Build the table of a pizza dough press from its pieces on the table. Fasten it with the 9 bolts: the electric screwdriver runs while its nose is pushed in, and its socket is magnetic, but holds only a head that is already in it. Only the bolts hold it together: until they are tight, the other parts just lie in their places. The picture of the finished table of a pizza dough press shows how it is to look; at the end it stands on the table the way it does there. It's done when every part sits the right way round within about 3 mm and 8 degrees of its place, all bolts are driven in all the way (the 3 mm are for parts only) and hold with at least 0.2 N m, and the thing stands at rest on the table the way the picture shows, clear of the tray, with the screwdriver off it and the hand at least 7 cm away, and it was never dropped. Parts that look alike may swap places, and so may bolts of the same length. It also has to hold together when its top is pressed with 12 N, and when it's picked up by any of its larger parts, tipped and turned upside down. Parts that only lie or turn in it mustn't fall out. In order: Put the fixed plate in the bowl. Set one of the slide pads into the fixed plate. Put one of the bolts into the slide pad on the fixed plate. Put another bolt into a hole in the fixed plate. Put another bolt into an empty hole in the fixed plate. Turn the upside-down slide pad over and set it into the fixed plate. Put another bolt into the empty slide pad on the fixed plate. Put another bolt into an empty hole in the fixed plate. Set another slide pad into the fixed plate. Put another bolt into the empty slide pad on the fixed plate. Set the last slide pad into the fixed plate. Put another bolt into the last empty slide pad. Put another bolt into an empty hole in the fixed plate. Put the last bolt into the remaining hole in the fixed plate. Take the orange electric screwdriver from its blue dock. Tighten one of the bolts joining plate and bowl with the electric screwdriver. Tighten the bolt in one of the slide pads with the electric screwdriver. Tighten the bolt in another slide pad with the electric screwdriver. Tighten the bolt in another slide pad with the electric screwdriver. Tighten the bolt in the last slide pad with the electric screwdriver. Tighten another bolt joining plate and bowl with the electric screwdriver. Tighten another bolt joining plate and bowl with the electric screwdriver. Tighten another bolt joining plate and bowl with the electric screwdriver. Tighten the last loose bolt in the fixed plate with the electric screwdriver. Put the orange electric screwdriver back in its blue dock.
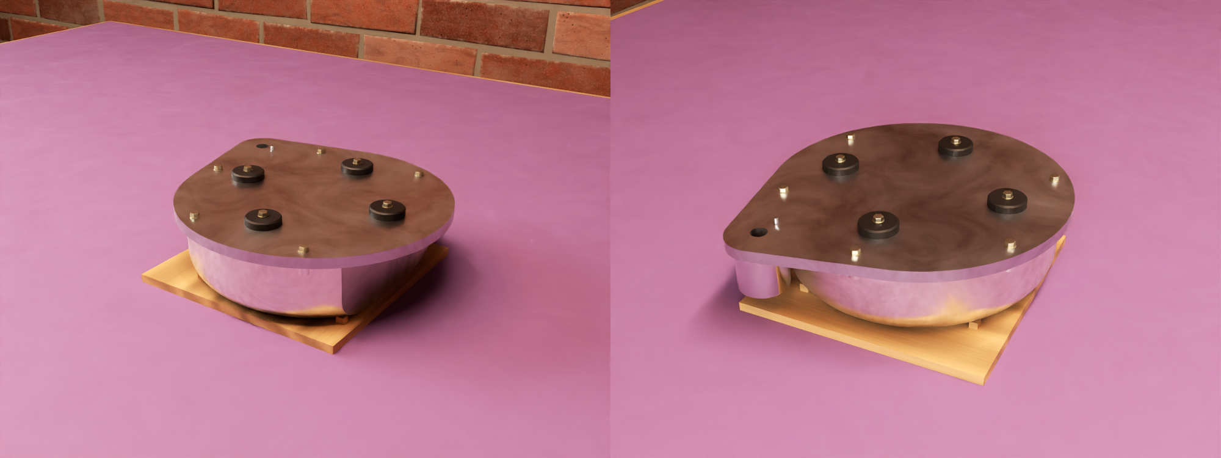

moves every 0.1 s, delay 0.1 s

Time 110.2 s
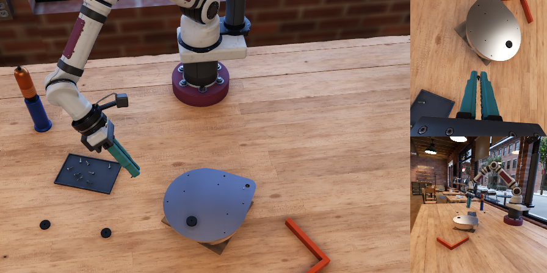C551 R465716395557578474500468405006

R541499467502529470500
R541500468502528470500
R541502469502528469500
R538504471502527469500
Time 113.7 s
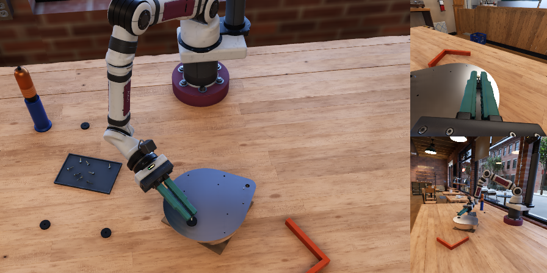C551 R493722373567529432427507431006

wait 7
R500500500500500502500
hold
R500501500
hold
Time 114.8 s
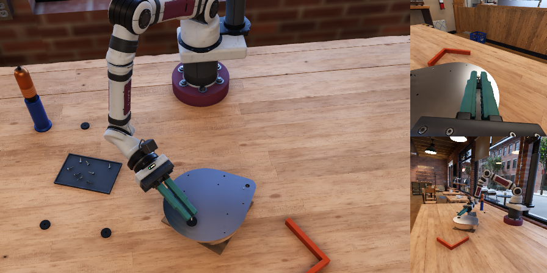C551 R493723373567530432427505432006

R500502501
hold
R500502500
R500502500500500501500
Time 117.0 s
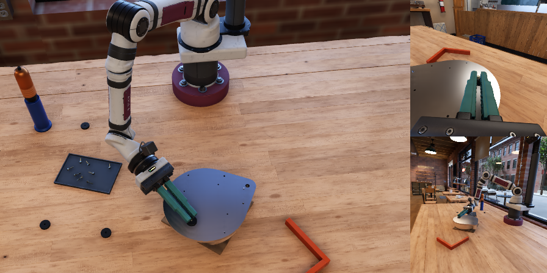C551 R493725374567526431427504431006

hold
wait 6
R500500500500500500515
R500500500500500500505
hold
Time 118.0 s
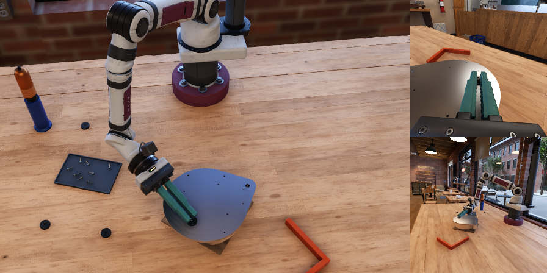C551 R493725374567526431427504431019

hold
hold
hold
hold
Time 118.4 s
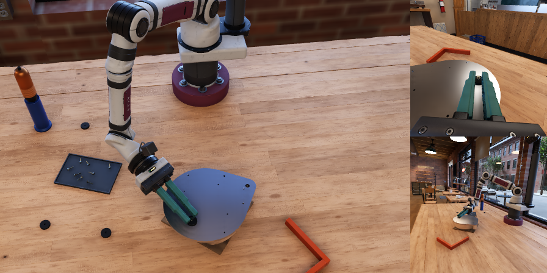C551 R493725374567526431427504431011

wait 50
R500496500
R500492500
R496487502502497500500
R491483505506493501503
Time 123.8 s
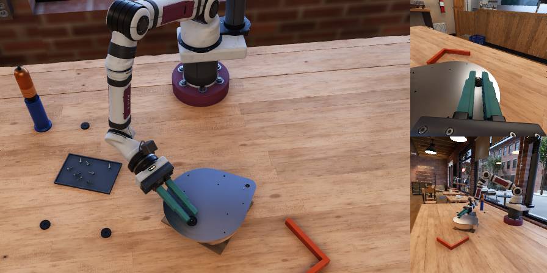C551 R493723374567526431427504431011

R481486511512487504500
R471492517518482507500
R461498523522480512500
R455501527524481516500
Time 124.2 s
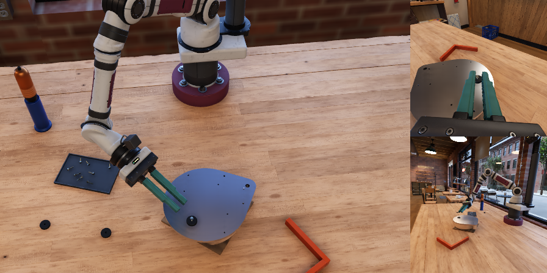C551 R483718379577543453442514419011

R452502529523483520500
R453503529521485522500
R453505529519488525500
R453508529516490527500
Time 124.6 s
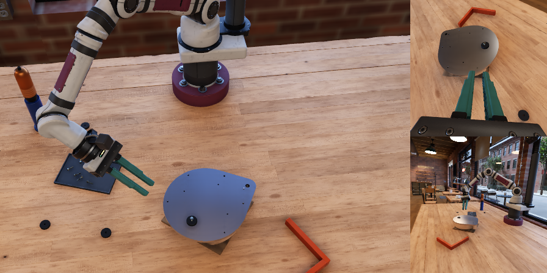C551 R464719391567573488456526414014

R453511530513492529500
R453514530510493530500
R457518529507494530500
R461521527504494529500
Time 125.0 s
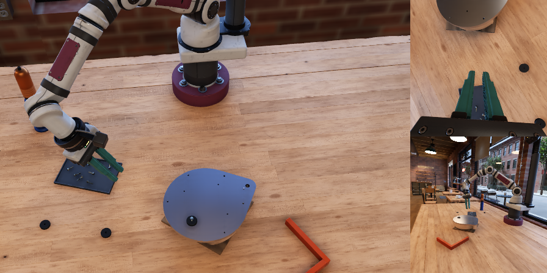C551 R444724404532594507454522414014

R466526525501495528500
R471530523499496527500
R480527516498496520500
R489520509498497512500
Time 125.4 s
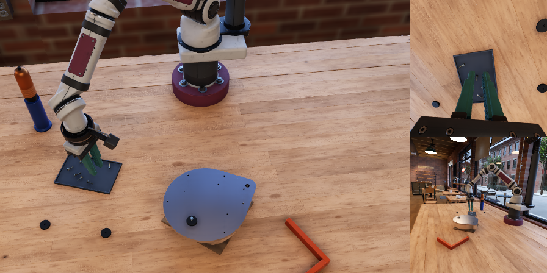C551 R431735414495599509454505411014

R495511504499498506500
hold
R500501501
hold
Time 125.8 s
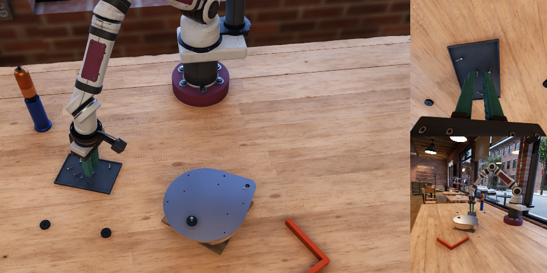C551 R429739415487599507456501410014

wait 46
R500500500500500500496
R501502501
R502505501
R502507501
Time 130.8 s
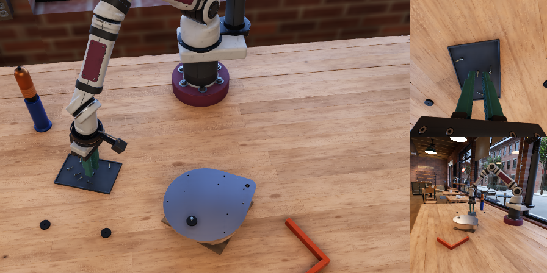C551 R429740416487599507456501410010

R501507500
R500506500
R500505500
R500504500
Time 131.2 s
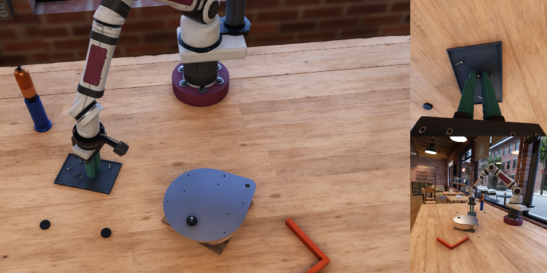C551 R429743416487599507456501410010

hold
R501501499
R501501500500500500497
hold
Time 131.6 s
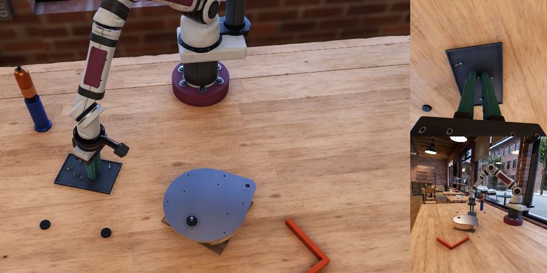C551 R429743416487599507456501410010

R500501500
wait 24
R500499500
R501493500
R502484499500500499497
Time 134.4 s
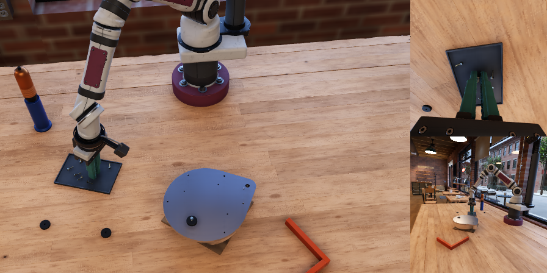C551 R430743416487599507456501410007

R505472496501501497500
R510464492502501494500
R517460487502501490500
R525461482503501486500
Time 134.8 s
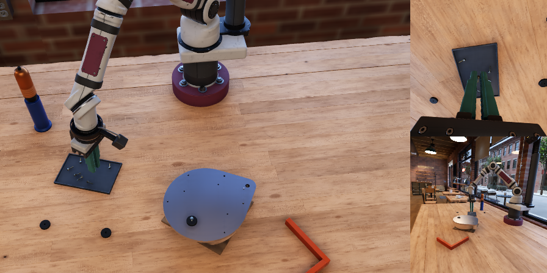C551 R433731413493599509455505411006

R532467477502500483500
R537475473501500481500
R539484472500500480500
R541492472499500479500
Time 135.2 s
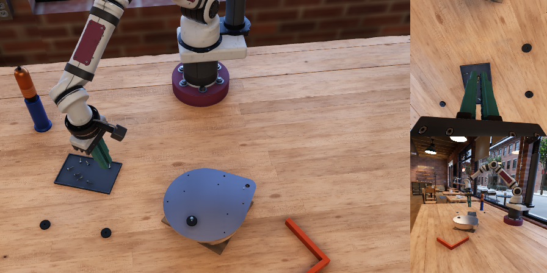C551 R446718403516598511458517411006

R544497471497500478500
R547499470495500477500
R547500470493500477500
R547500471491500477500
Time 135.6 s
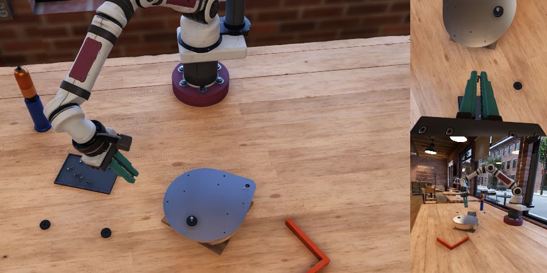C551 R465716391545589507465525410006

R546500473490501478500
R547501474489502479500
R548502475487502479500
R549503475485502478500
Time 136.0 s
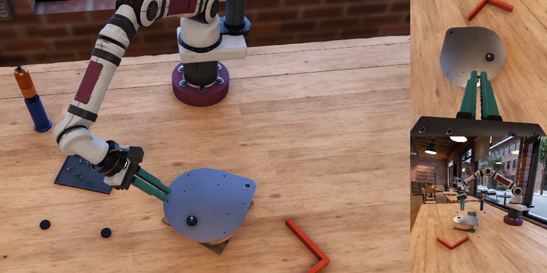C551 R484716380569572495471522407006

R548504475482504477500
R545506477482505477500
R538509481483506480500
R530511486485505485500
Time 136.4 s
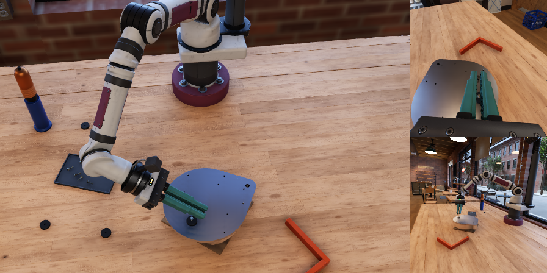C551 R504718370587544478472508404006

R519511492490504490500
R509508496495502495500
R503504498498501498500
R501502500
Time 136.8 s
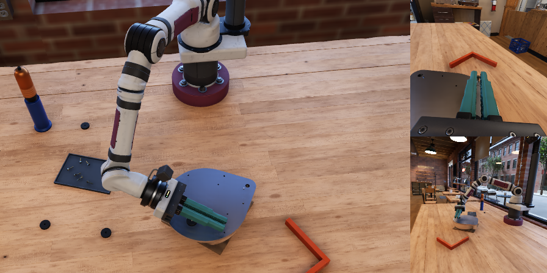C551 R510722367591530470469500405006

hold
R500500500
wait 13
R500501500
R500502499
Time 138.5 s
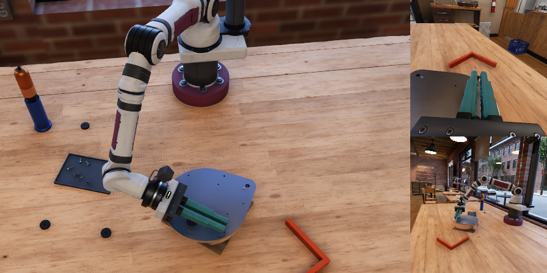C551 R511722367591529470468500405006

R501503499
R501503499
R500503500
R500503500
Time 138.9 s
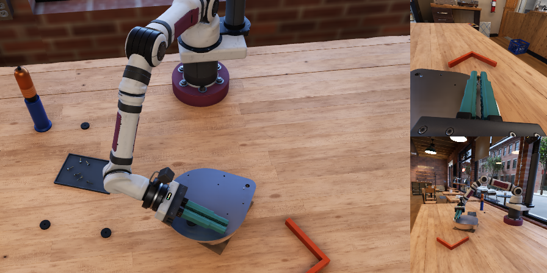C551 R511723367591529470468500405006

hold
hold
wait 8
R500500500501500501500
R500500500503500501500
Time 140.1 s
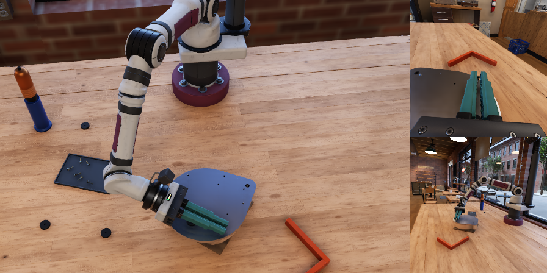C551 R511724367591530470468500405006

R500501500503500501500
hold
R500501500
R500502500
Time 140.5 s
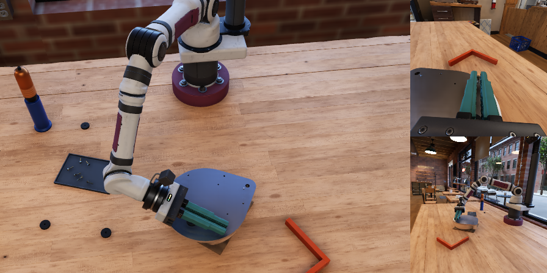C551 R511724367590532471468502405006

R500503500
R500503501
hold
R500501500
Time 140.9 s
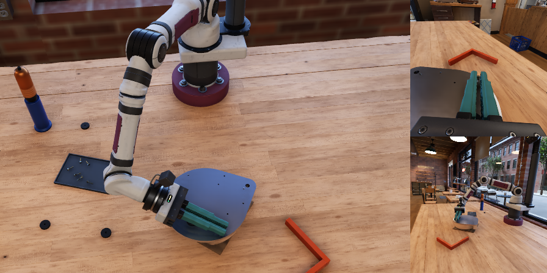C551 R511725367590531470468502405006

hold
hold
hold
hold
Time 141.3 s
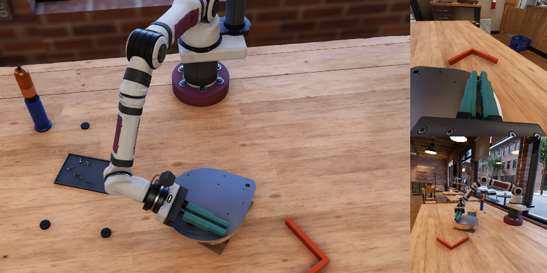C551 R511725367590532470468502405006

hold
hold
hold
hold
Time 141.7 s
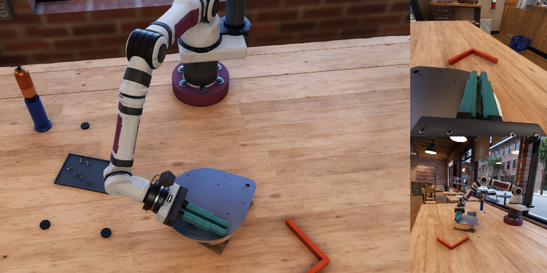C551 R511725367590532470468502405006

R500500500499500500500
hold
R500500500499500500500
R500501500
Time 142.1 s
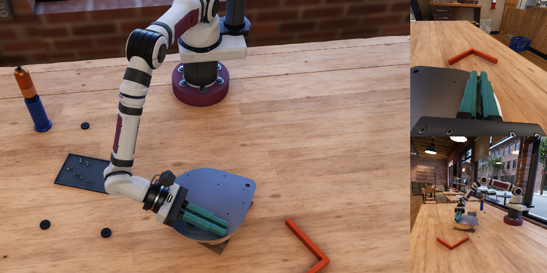C551 R511725367590531470468502405006

hold
R500501500500500500505
hold
hold
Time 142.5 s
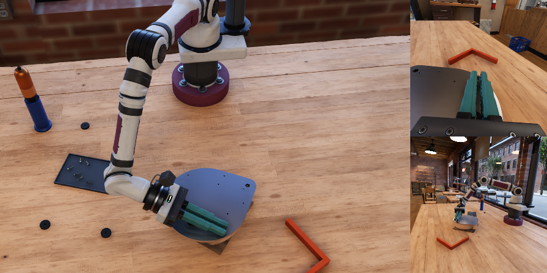C551 R511726367590531470468501405006

hold
hold
hold
hold
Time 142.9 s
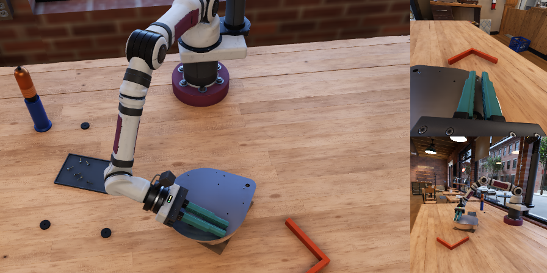C551 R511726367590531470468501405011

hold
hold
hold
hold
